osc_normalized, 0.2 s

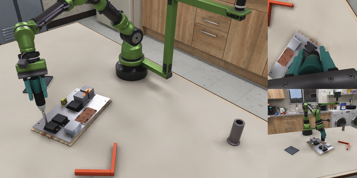R 539 108 187, 14 31 -94, 92 -39 0, 38. Camera 781 890 757, -54 -60 -59, -74 67 0

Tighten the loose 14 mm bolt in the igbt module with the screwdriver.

[0.000, 0.000, 0.000, 0.000, 0.000, 0.000, 1.00]
